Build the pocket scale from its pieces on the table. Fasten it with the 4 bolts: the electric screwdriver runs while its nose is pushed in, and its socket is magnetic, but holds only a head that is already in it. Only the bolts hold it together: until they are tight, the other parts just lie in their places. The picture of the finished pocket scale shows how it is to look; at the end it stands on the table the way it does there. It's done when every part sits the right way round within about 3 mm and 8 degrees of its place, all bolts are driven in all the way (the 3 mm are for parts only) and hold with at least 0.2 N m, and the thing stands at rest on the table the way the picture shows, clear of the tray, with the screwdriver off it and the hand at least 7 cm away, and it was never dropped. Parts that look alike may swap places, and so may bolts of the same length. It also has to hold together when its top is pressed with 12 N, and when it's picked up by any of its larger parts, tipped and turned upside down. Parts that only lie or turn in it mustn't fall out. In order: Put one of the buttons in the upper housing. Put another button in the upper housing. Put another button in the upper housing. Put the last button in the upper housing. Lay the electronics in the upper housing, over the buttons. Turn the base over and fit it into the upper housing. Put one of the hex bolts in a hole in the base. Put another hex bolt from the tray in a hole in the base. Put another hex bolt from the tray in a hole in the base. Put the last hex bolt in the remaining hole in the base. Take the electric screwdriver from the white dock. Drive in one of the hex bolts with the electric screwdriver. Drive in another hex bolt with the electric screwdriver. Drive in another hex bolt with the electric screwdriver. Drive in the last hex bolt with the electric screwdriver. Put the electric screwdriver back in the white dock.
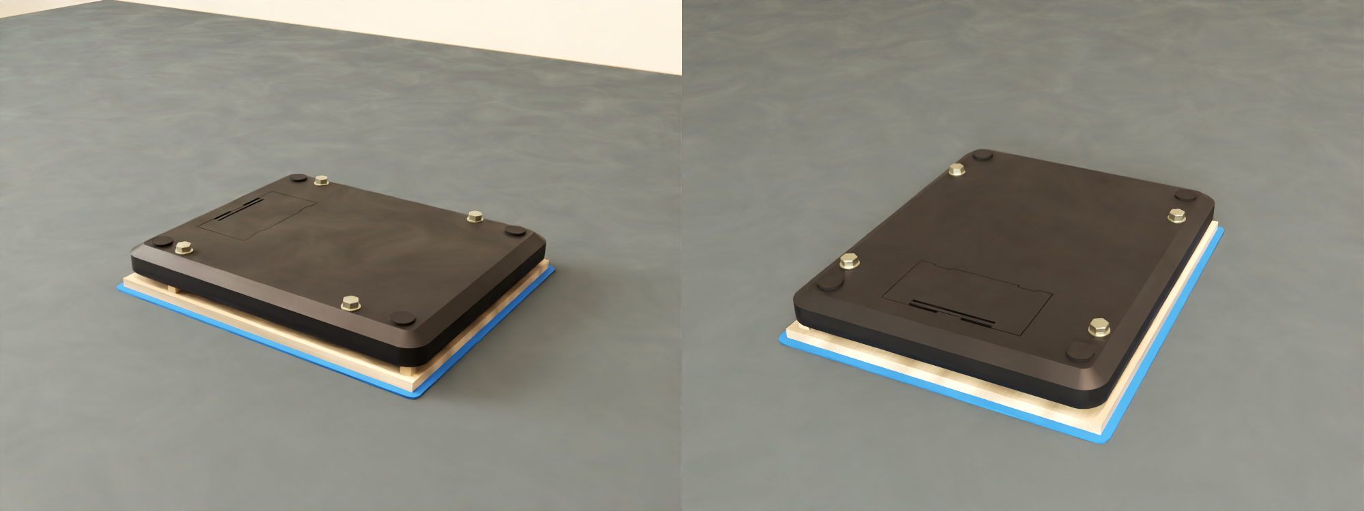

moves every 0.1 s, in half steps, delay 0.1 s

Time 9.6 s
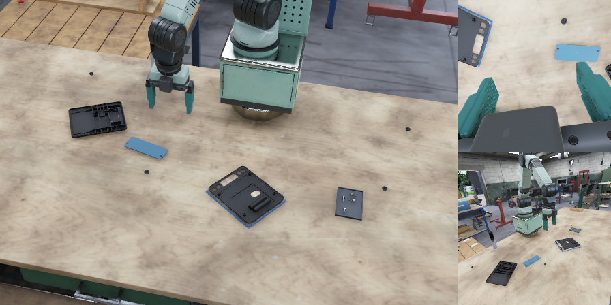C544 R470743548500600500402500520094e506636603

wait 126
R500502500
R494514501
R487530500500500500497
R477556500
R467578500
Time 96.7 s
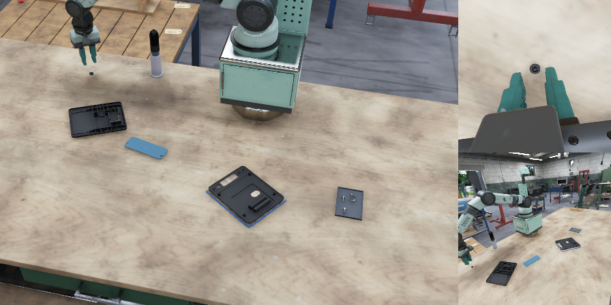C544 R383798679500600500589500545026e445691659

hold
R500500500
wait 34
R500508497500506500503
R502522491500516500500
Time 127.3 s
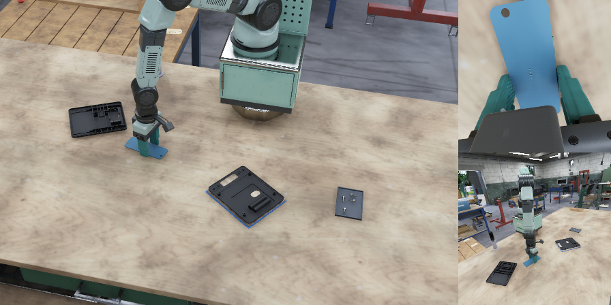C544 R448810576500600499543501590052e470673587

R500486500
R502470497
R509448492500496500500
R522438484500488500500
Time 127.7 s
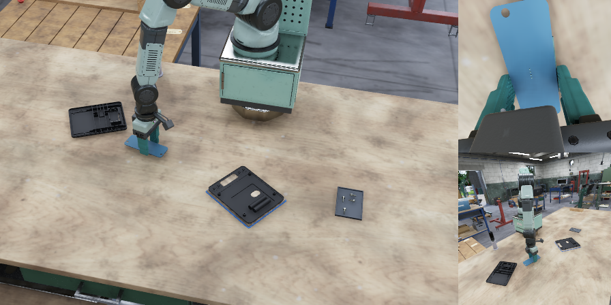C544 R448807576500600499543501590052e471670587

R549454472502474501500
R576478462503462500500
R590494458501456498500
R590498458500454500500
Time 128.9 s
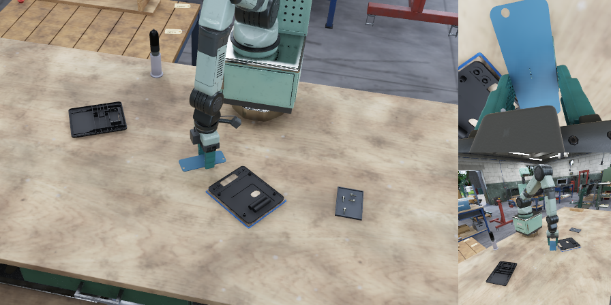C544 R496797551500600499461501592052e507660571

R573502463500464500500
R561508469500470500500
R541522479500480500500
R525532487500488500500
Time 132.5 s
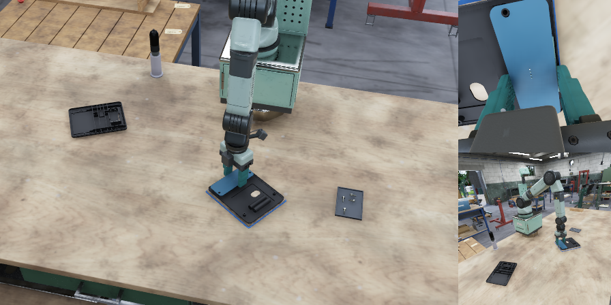C544 R516806542500600499432501573052e520669562

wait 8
R500504500500500500508
hold
hold
hold
hold
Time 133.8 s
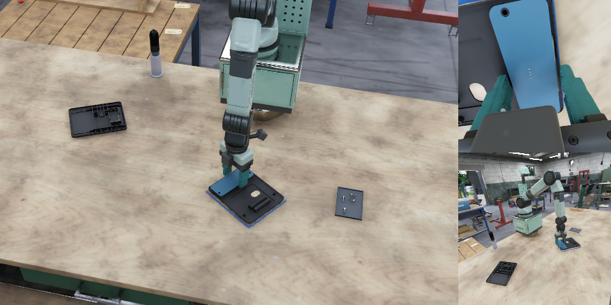C544 R516807542500600500432501573060e520669562

hold
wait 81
R500498500
R500488500
R496474502500502500470
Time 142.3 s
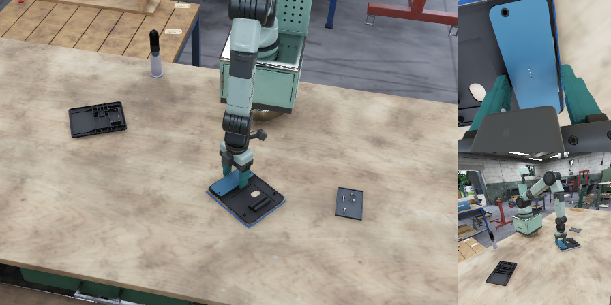C544 R516807542500600499432501573060e520669562

R478464516500514500500
R453462535500528500500
R431472551500540500500
R422486559500546500500
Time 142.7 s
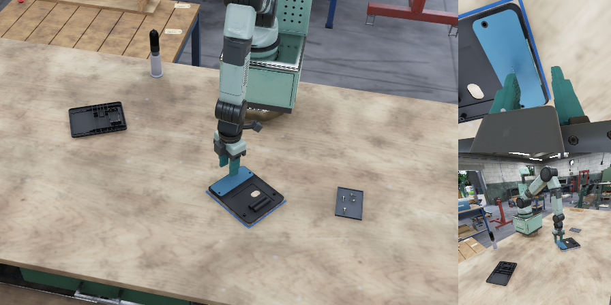C544 R509799547500600499443501582032e517662567

R420492562502550501500
R419490564502552501500
R416490564500552500500
R414492568500552500500
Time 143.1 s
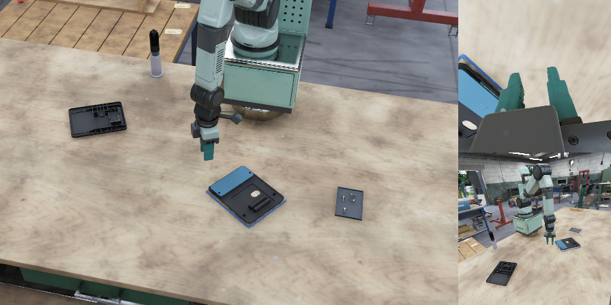C544 R492797560500600499477500597030e504659574

R416492567500550500500
R415490569500552500500
R415492566500552500500
R416494564500550500500
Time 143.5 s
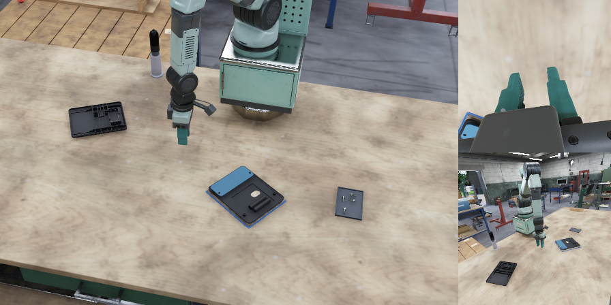C544 R474795575500600499516501599030e488657585

R416494564502550501500
R414494568502552501500
R414496568500552500500
R416496564500550500500
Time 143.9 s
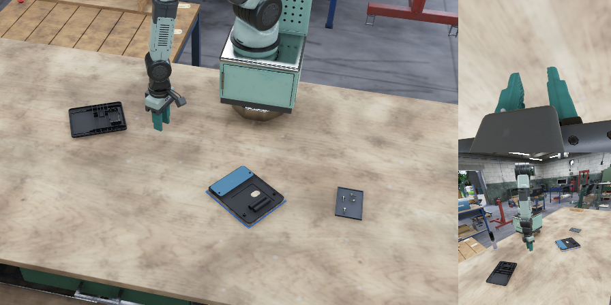C544 R458794587499600500547500588030e477656595

R414496568500552500500
R415494569500552500500e466510542
R418492566500550500500
R416490564502552501500
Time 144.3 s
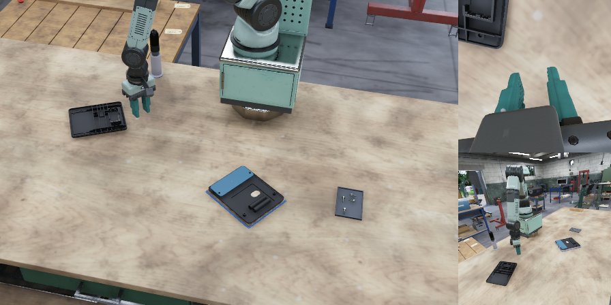C544 R437793603500600500580500560030e469658605

R424494558502548501500
R429502554500544500500
R452516537500528500500
R477524517500512500500
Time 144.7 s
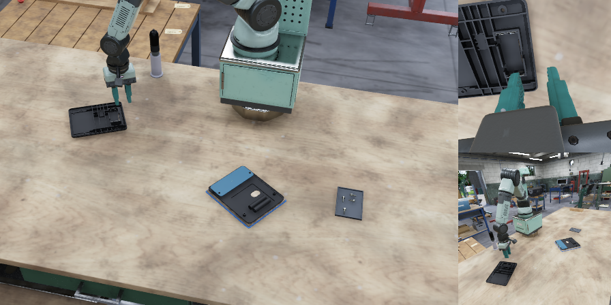C544 R421792615500600500595500531030e463662609

R496518502
hold
R500500500500500503500
hold
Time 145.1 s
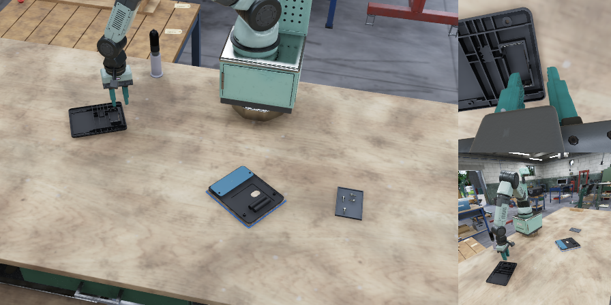C544 R420795616500600500596500528030e460666610

R500500500500500500500
hold
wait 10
R500502500
R498510499
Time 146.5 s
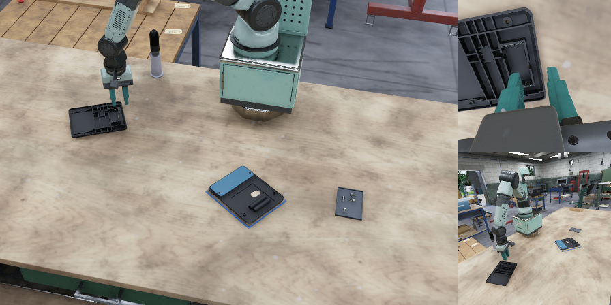C544 R420795616500600500596500528030e460666610

R500522497
R498536496500502500500
R498546496
R498542499
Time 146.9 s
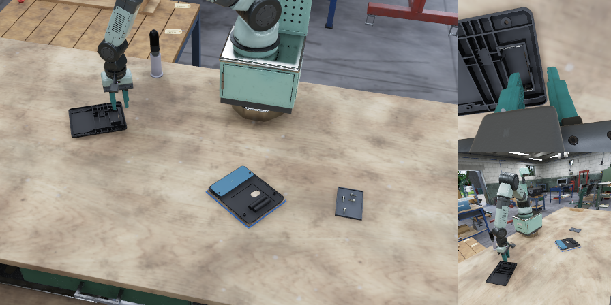C544 R420800616500600500596500528030e458669610

R498532499
R498522499
R500518500
R500512500
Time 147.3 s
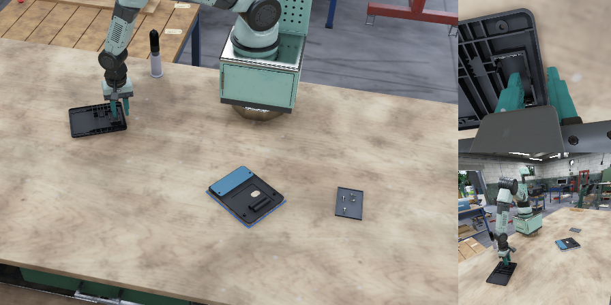C544 R420807615500600500596500527030e455675610

R500508500
hold
hold
hold
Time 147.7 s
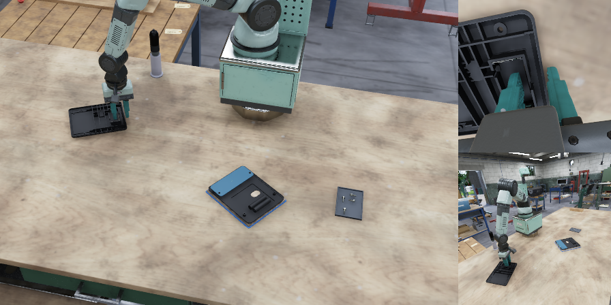C544 R420809616500600500596500527030e454676610

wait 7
R500500500500500500470
hold
hold
hold
hold
hold
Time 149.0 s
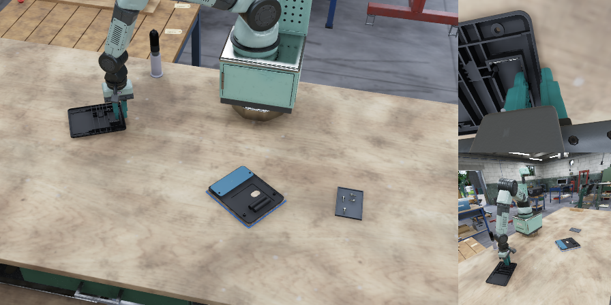C544 R420809616500600500596500527017e454676610

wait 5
Re503502492
hold
hold
hold
R502496501
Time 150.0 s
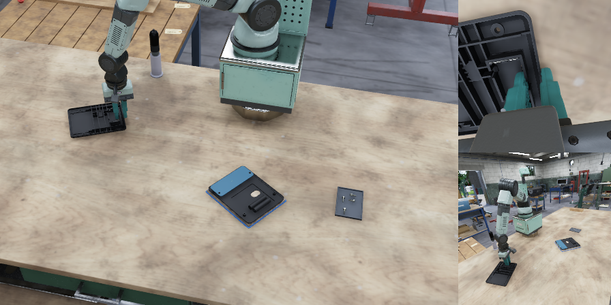C544 R420809616500600500596500527017e454676609

R502484504501496498500
R507470510504488491500
R515454524509476482500
R520446533513464472500
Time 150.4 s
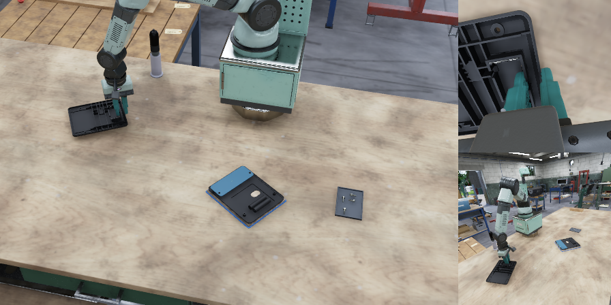C544 R421805617505600502594495533017e456674608

R521440539517456468500
R518440536523454467500
R511442531524452468500
R505446524527452471500
